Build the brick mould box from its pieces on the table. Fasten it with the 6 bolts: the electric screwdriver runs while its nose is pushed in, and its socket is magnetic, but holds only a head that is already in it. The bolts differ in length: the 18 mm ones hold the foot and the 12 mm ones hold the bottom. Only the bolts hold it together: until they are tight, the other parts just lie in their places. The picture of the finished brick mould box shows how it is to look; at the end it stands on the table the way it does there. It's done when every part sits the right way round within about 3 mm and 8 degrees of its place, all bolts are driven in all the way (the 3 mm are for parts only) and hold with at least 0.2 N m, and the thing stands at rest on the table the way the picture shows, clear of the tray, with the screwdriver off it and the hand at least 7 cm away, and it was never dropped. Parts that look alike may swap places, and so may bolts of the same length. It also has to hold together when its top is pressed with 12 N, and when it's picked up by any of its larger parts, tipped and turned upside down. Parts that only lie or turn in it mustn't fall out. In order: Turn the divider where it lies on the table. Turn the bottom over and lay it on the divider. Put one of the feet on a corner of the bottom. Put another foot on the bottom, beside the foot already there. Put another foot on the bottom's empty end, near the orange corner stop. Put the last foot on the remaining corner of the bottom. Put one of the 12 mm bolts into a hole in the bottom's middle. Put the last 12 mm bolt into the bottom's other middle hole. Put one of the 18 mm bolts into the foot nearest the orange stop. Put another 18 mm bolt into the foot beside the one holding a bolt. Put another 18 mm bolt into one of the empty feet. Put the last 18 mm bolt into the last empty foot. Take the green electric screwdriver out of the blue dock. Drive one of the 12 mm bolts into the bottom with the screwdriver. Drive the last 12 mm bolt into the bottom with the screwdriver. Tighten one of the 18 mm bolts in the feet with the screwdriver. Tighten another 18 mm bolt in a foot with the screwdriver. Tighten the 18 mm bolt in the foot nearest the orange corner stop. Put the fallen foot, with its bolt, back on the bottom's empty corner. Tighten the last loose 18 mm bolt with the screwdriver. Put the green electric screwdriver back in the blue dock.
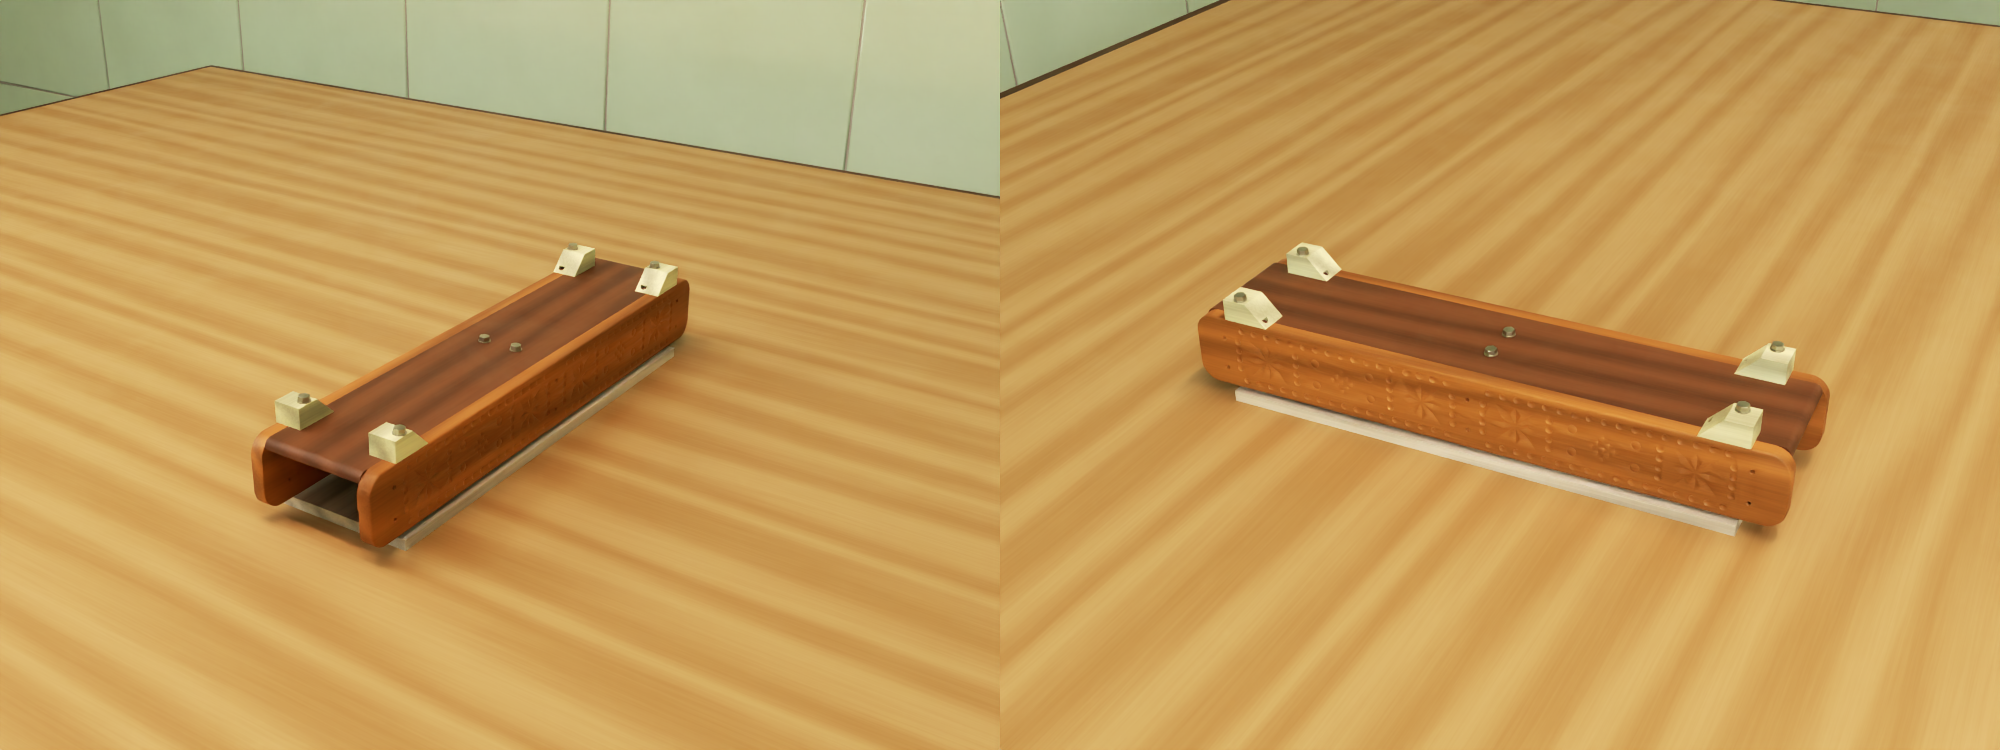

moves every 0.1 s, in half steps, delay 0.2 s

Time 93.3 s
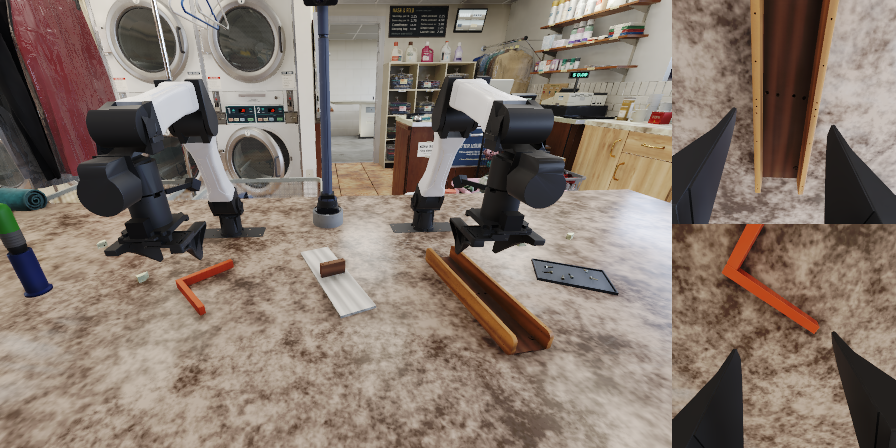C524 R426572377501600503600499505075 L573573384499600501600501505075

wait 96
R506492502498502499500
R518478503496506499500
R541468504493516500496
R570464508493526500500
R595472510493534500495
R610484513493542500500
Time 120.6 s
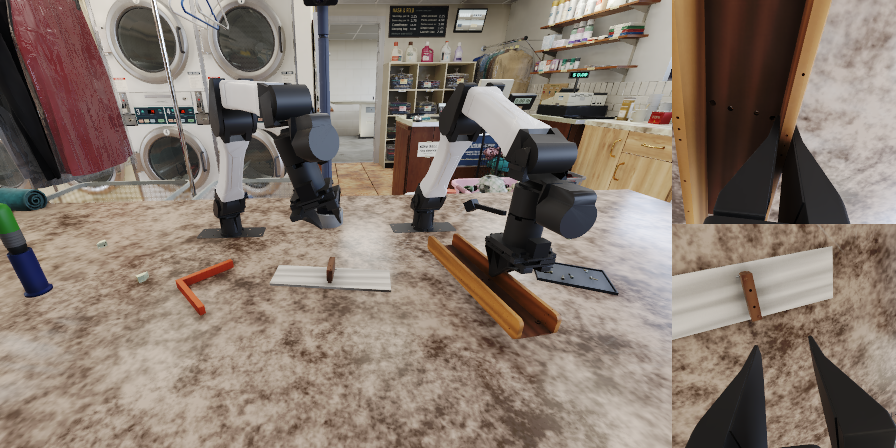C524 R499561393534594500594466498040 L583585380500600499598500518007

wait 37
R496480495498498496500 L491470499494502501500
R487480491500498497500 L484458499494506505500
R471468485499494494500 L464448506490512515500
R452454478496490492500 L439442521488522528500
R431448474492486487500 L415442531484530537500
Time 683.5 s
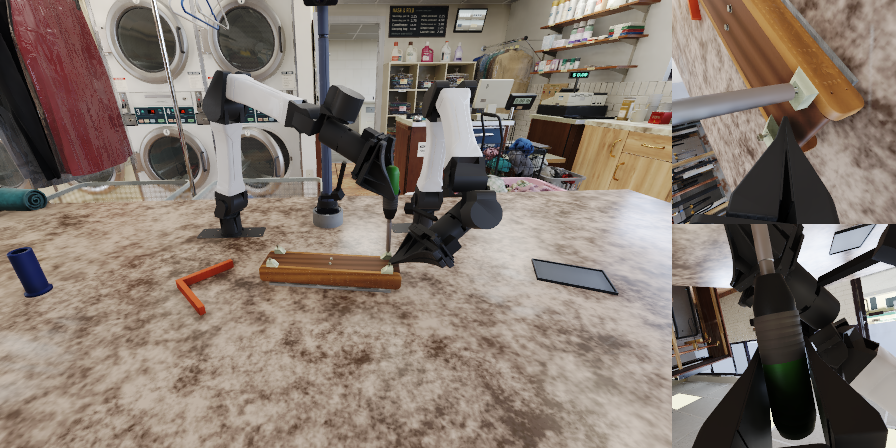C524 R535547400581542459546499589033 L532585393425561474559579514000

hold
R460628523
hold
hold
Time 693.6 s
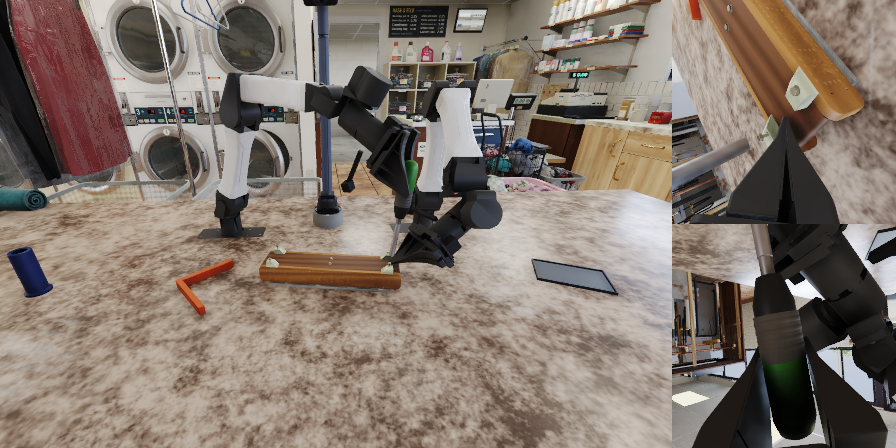C524 R538542387570551449554510584033 L532584393425560474559579514000

R509436487
hold
hold
hold
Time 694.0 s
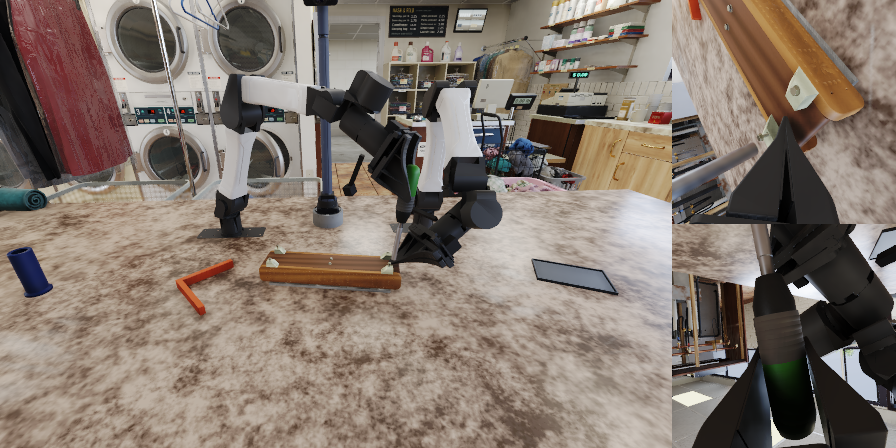C524 R539543385570550449554509583033 L532584393425560474559579514000

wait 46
R502442494
R500448493491502484500
R501454491492502487500
R506458487
R509468487494502488500
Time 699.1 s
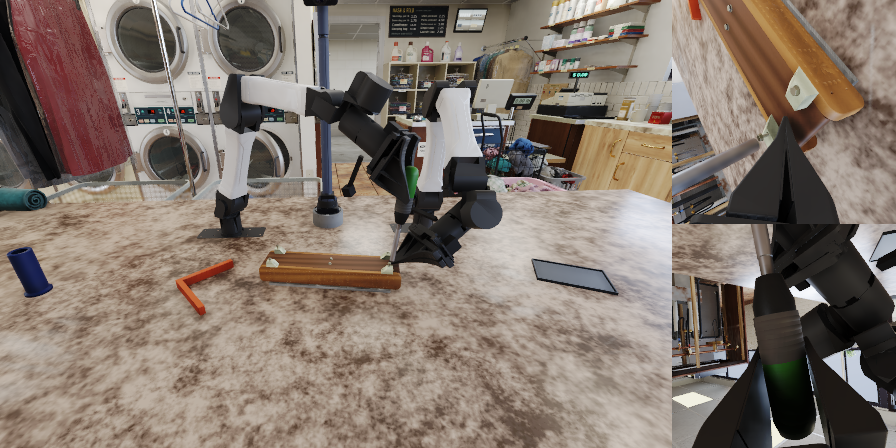C524 R538544385570550449555509583033 L532584393425560474559579514000

R510474485
R510476485492502490500
hold
R512474486
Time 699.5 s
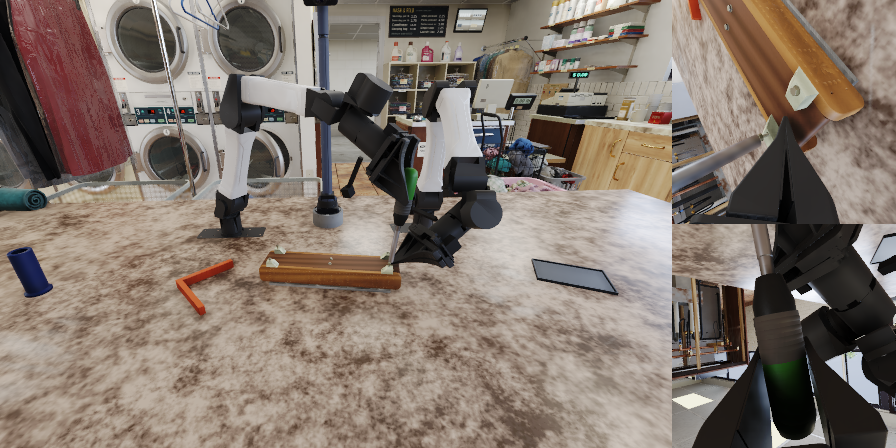C524 R538545385569551449555510583033 L532584393425560474559579514000

R512476486495502489500
R510478485494502491500
R508478489496502492500
R504472491
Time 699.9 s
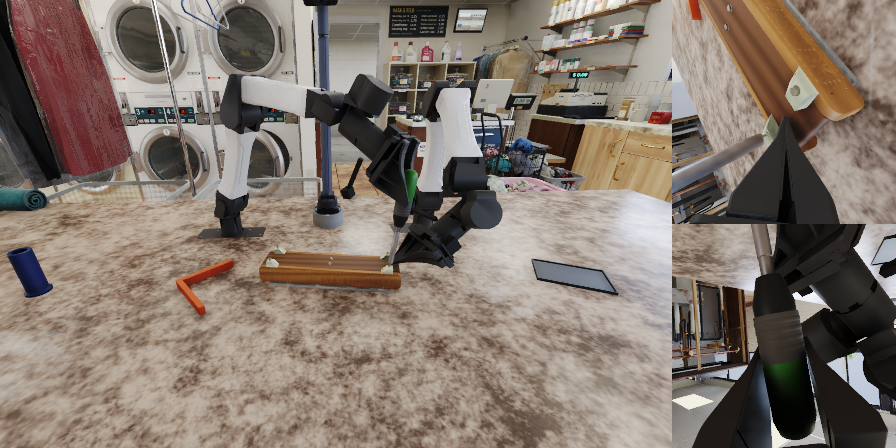C524 R538545385569551449555509583033 L532584393425560474559579514000

R500466493
R497466493
R496466495
R493466495
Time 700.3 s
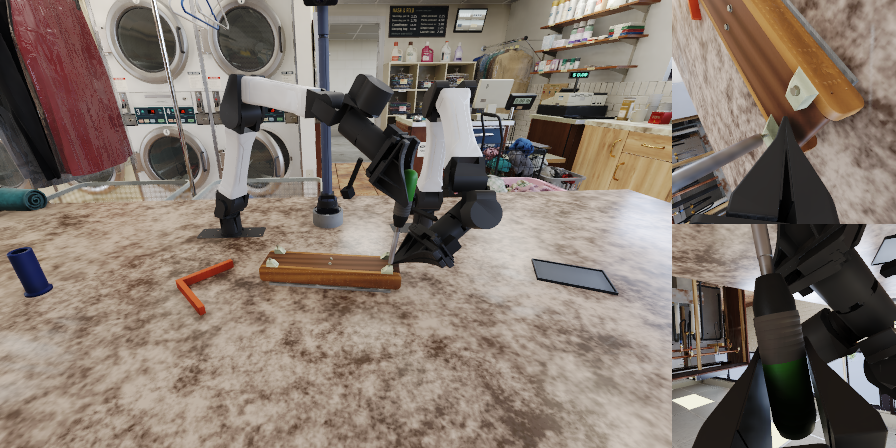C524 R538545385569551449555509583033 L532584393425560474559579514000

hold
R492466497
R492468497
hold
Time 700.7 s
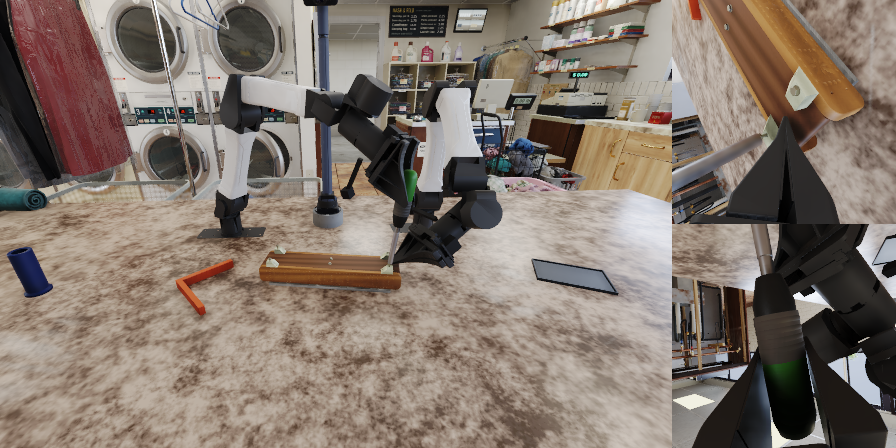C524 R537545385569551449555509583033 L532584393425560474559579514000

hold
hold
hold
hold
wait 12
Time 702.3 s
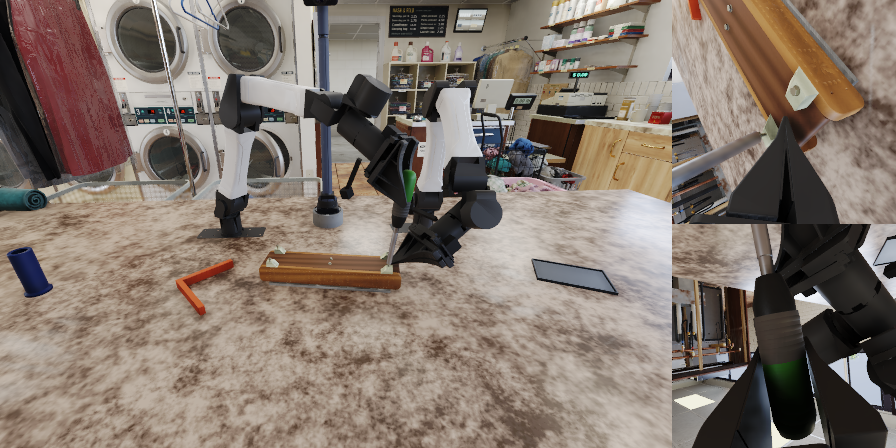C524 R537545385569551448555509583033 L532584393425560474559579514000

hold
hold
hold
hold
hold
hold
hold
hold
hold
hold
hold
hold
hold
hold
hold
hold
hold
hold
hold
hold
hold
hold
hold
hold
R497466498
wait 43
R495462497496502488500
R483444493495500469500
R472426491493500454500
R476416493492498455500
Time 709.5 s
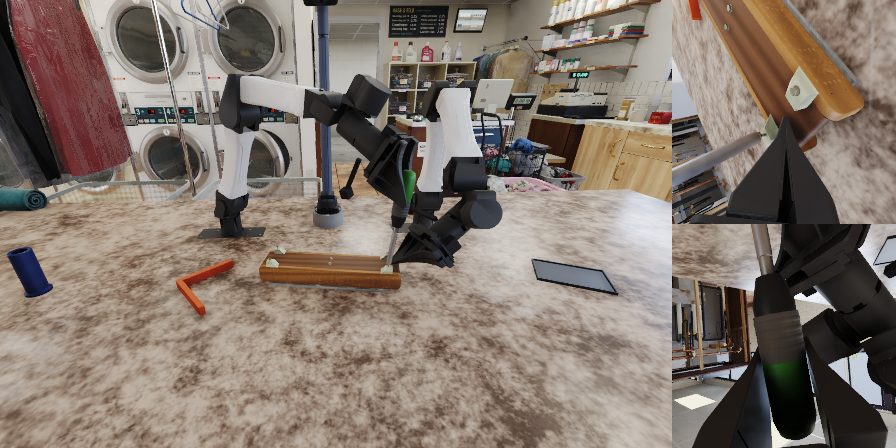C524 R536545384570549448556507583033 L532584393425561474559579514000

R492408494
R506410495
R509416494
hold
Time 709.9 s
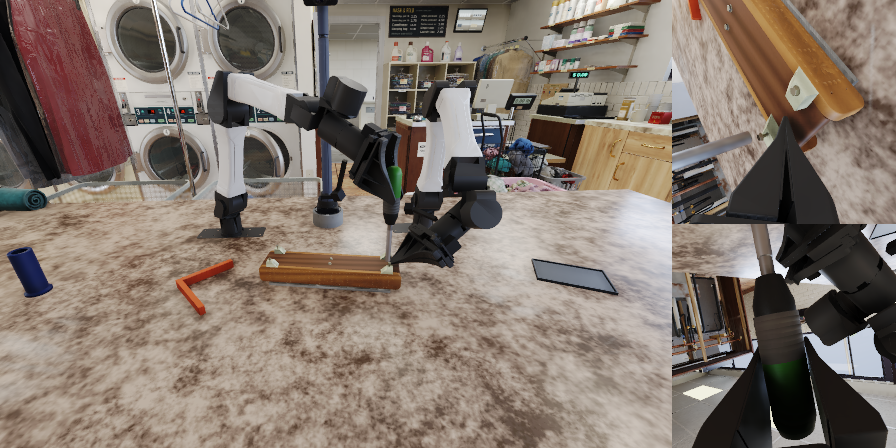C524 R532543384575542449556500583033 L531584393425561474559579513000

R512414494
hold
hold
hold
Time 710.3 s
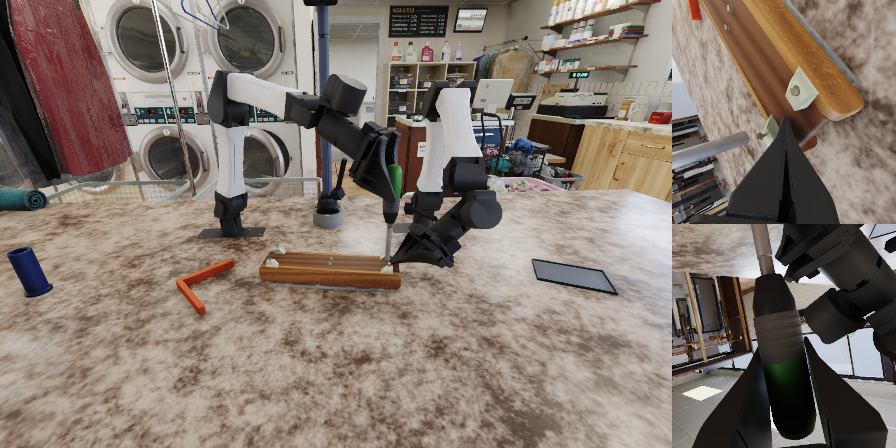C524 R532542384575543449556500583033 L532584393425561474559579513000

hold
hold
hold
hold
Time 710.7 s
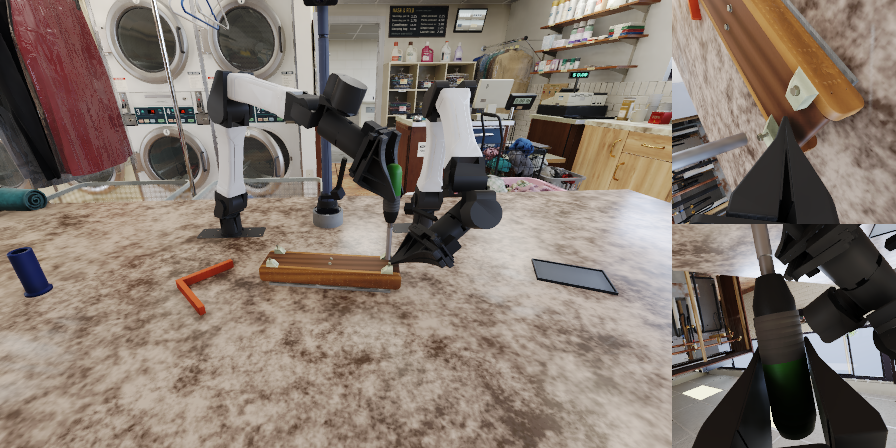C524 R532542384575542449556500583033 L532584393425561474559579513000

hold
hold
hold
hold
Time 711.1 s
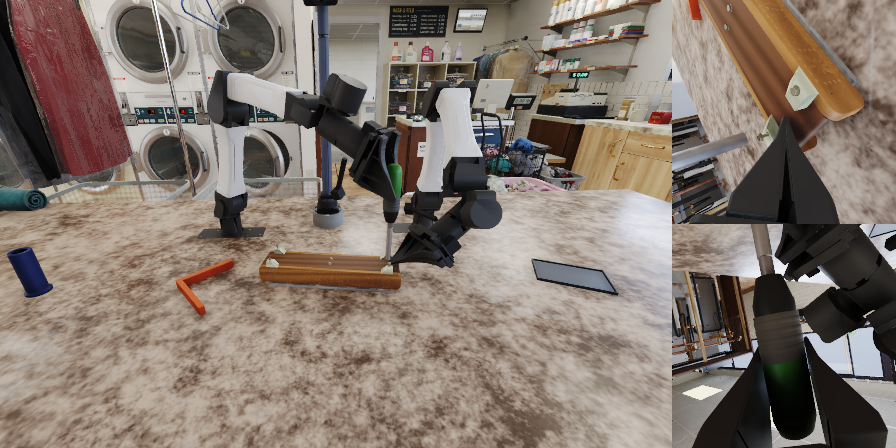C524 R532542384575542449556500583033 L532584393425561474559579513000

hold
hold
hold
hold
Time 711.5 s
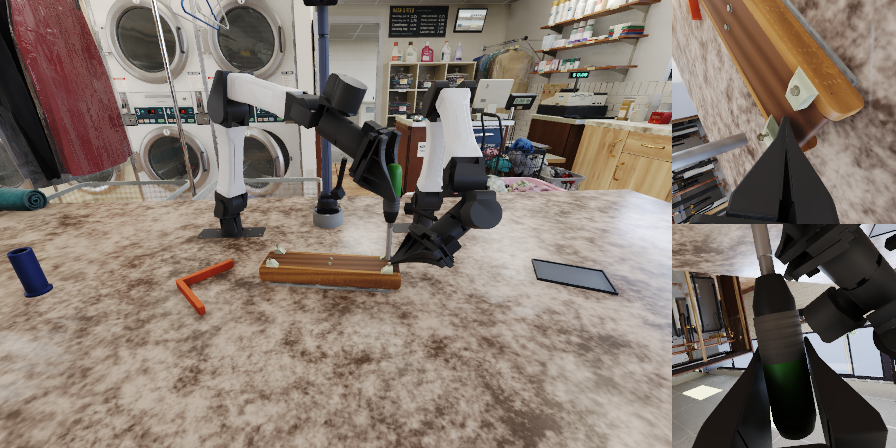C524 R532542384575542449556500583033 L532584393425561474559579513000

hold
hold
hold
hold
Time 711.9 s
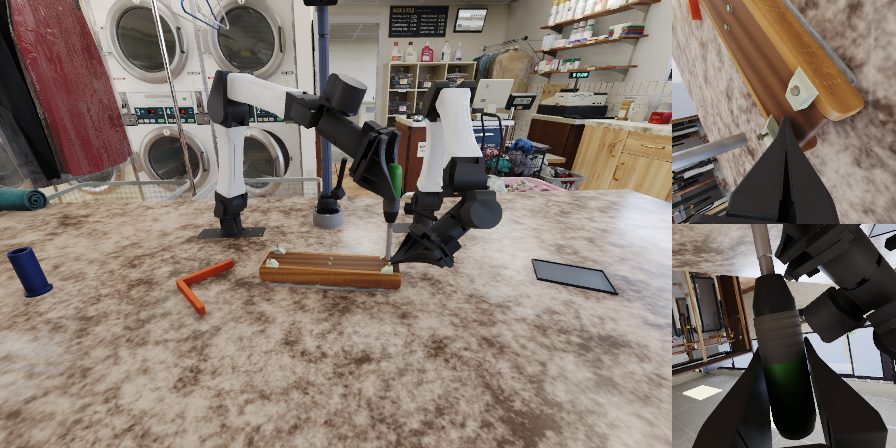C524 R532542384575542449556500583033 L532584393425561474559579513000

hold
hold
hold
hold
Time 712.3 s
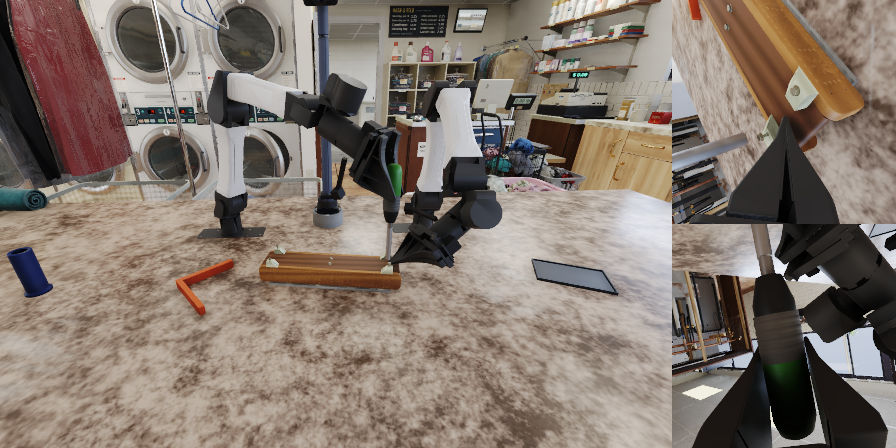C524 R532542384575542449556500583033 L532584393425561474559579513000

hold
hold
hold
hold
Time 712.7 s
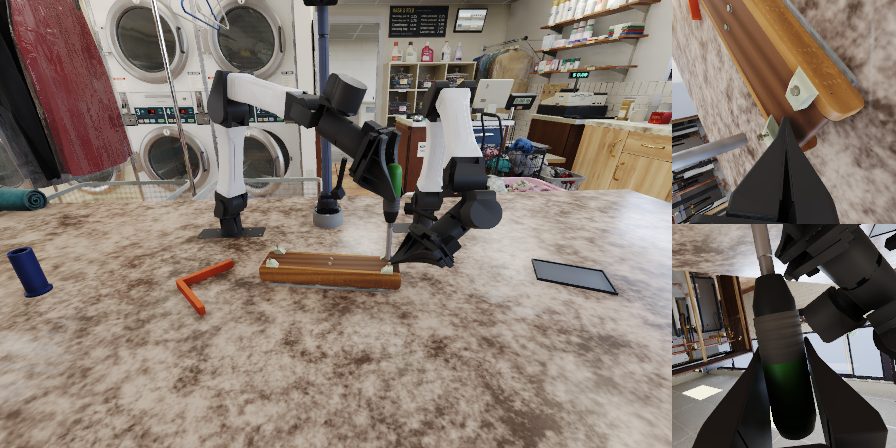C524 R532542384575542449556500583033 L532584393425561474559579513000

hold
hold
hold
hold
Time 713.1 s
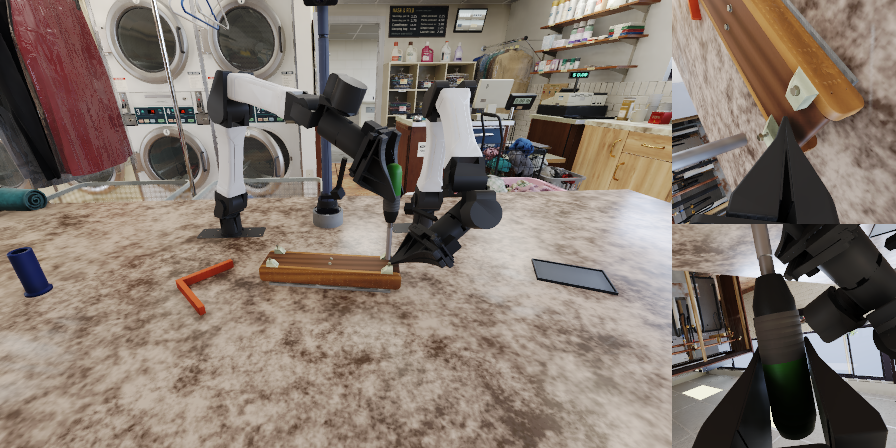C524 R532542384575542449556500583033 L532584393425561474559579513000

hold
hold
hold
hold
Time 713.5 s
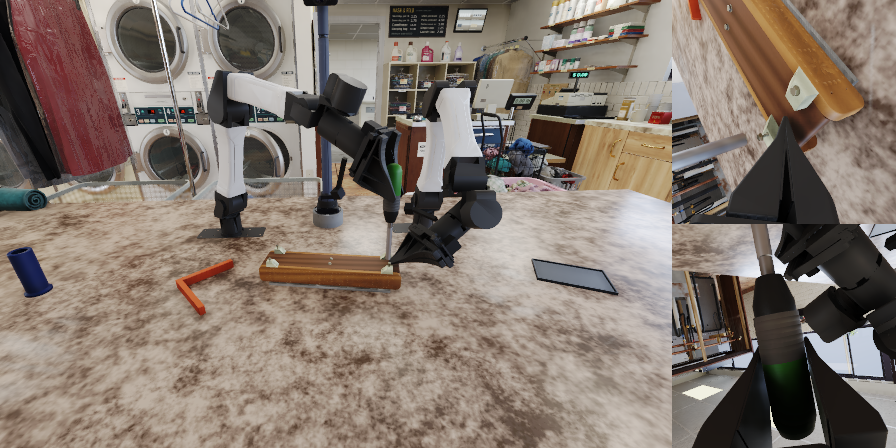C524 R532542384575542449556500583033 L532584393425561474559579513000

hold
hold
hold
hold
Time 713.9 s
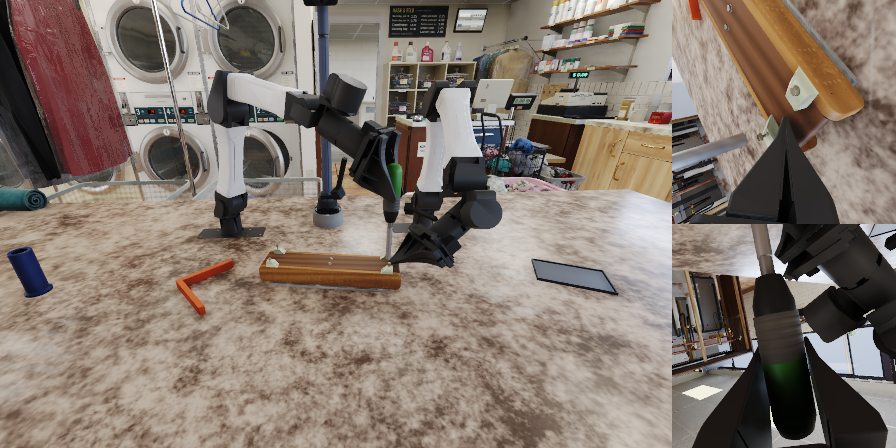C524 R532542384575542449556500583033 L532584393425561474559579513000

hold
hold
hold
hold
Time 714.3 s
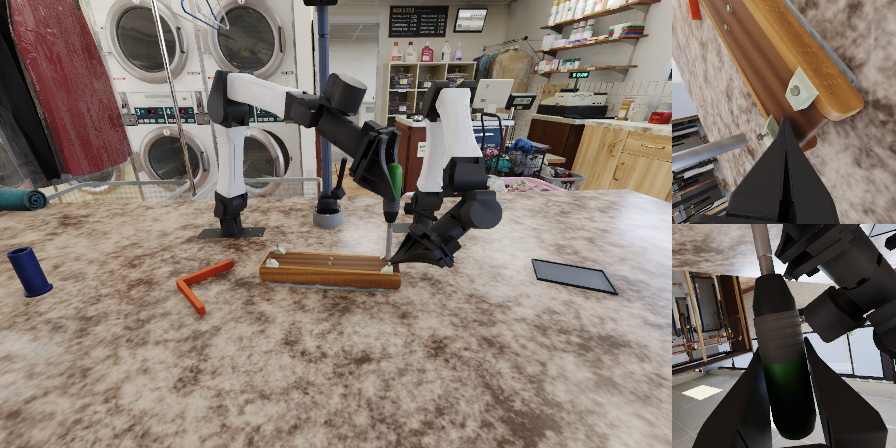C524 R532542384575543449556500583033 L531584393425561474559579513000

hold
R509426494489500480500
hold
R511420495488500479500
R509416494486500478500
R507416493
R514426498485500482500
R526444498487498491500
R533454498488498496500
R538454497488498496500
R537458496488498496500
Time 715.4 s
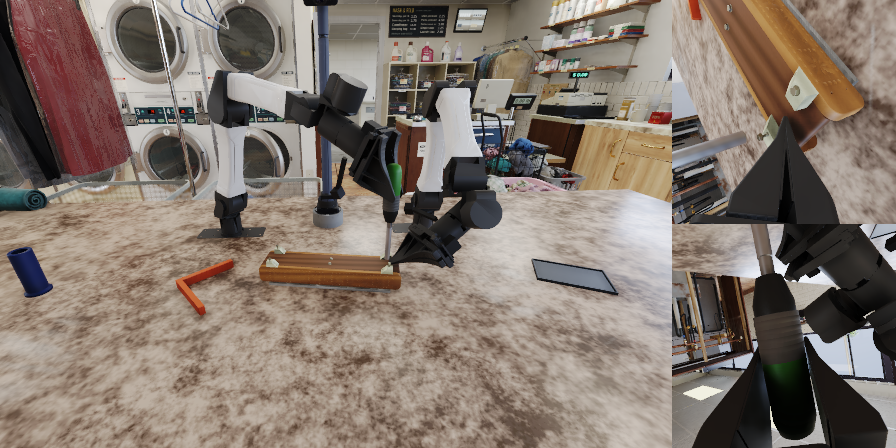C524 R533542385574544450556502583033 L531584393425561474559579513000

R533462494488500499500
R532464493488500499500
R532464493488500499500
R528462495488500496500
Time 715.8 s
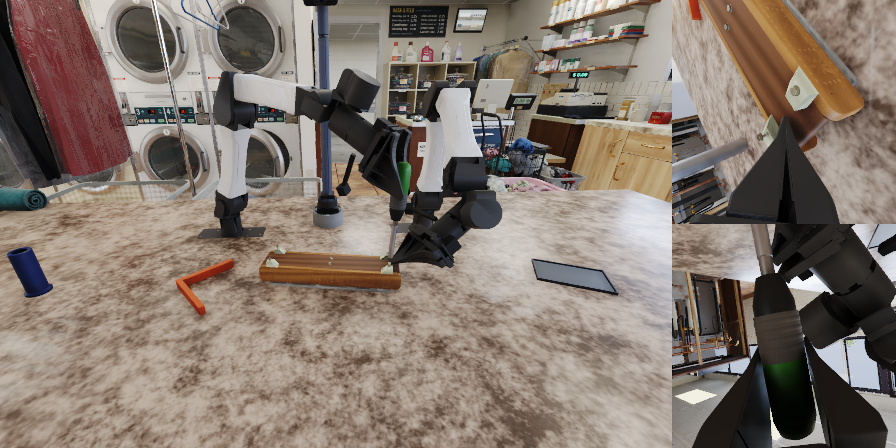C524 R536542385572547450555506584033 L532584393425561474559579513000

R525460493487500491500
R518458491
hold
hold
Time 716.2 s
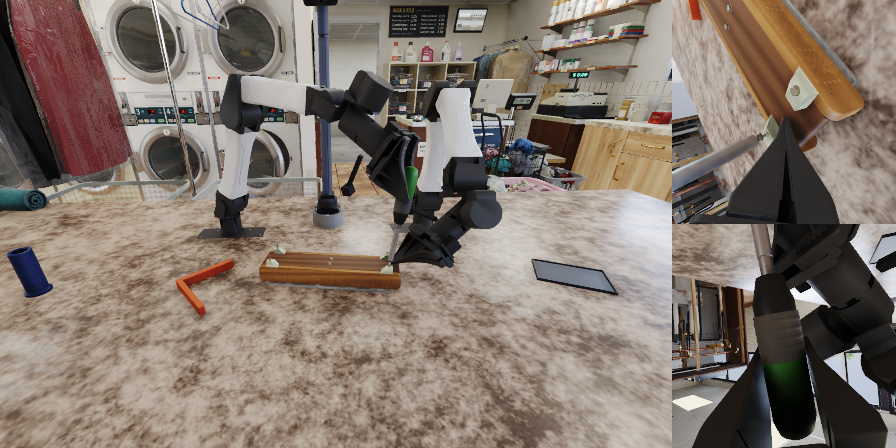C524 R539544386569552450554510584033 L531584393425561474559579513000

hold
hold
hold
hold
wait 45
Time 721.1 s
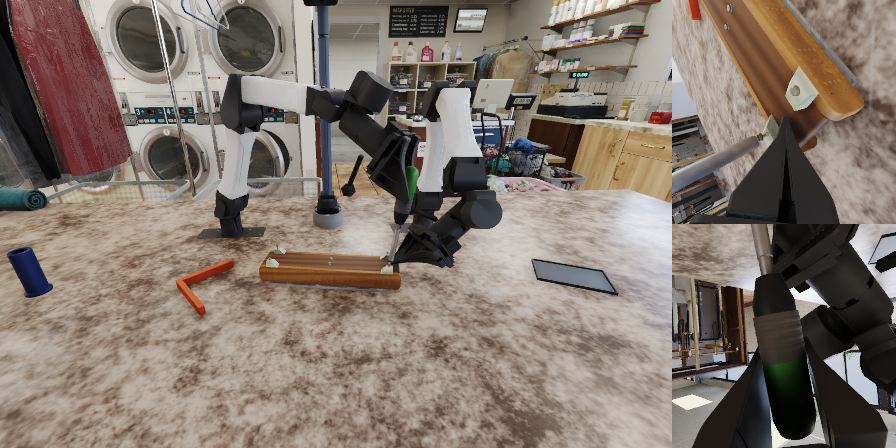C524 R539544386569551450554510584033 L531584393425561474559579513000

hold
hold
hold
hold
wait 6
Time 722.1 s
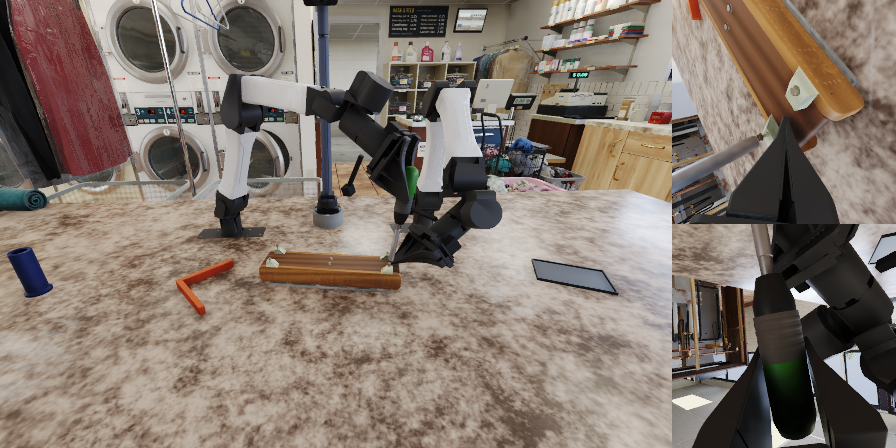C524 R538544386569551449554510584033 L531584393425561474559579513000

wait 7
R515456486
R514456480489502485500
R513458478490502486500
R511468481492502487500
R508474481492502490500
R509478484494502491500
R510478485
R512478486
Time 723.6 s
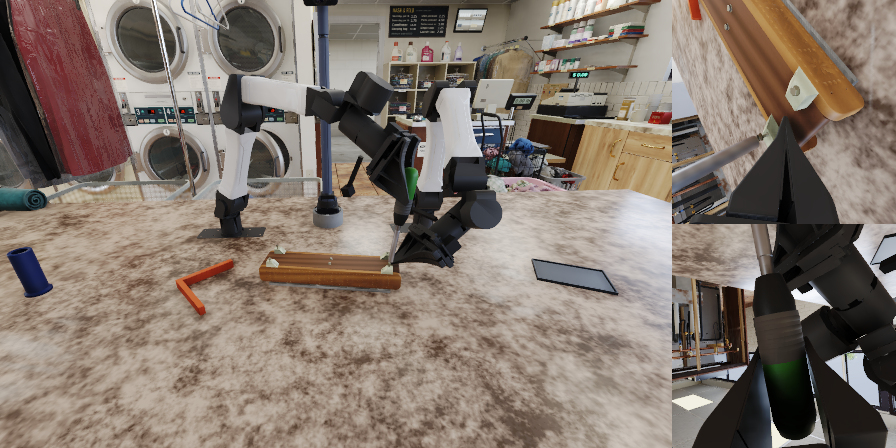C524 R538544385569552449555510583033 L531584393425561474559579513000

R511476488
R510480490494502491500
R508482489496502492500
R504478491
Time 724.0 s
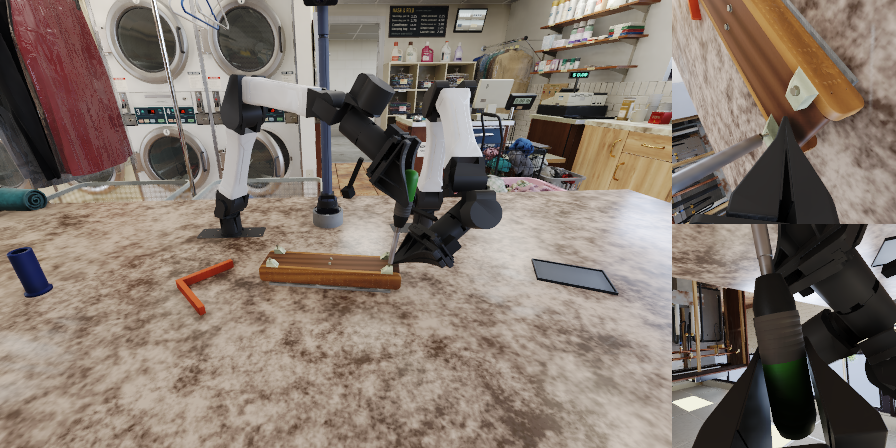C524 R538545385569552449555510583033 L531584393425561474559579513000

R502474494
R499470494
R498468496
R496468495
hold
R495468497
R493468495
hold
